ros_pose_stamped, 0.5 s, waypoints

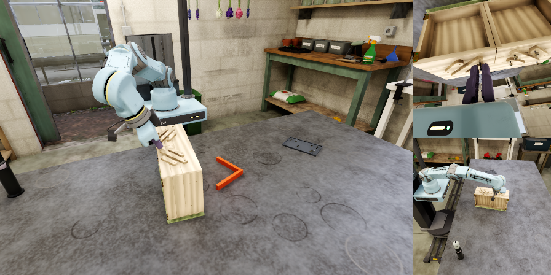R 702 -175 204, -4 42 -91, -100 3 6, 6. Base. Camera 1271 -265 521, -81 35 -48, 41 91 -2
pose: {position: {x: 0.7020, y: -0.1747, z: 0.2035}, orientation: {x: -0.675, y: 0.705, z: 0.171, w: 0.134}}
gripper: {position: 0.0058}
base: {forward: 0.0000, left: 0.0000, turn_left: 0.000}

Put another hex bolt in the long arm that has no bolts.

pose: {position: {x: 0.7020, y: -0.1747, z: 0.2008}, orientation: {x: -0.674, y: 0.705, z: 0.171, w: 0.134}}
gripper: {position: 0.0000}
base: {forward: 0.0000, left: 0.0004, turn_left: 0.000}
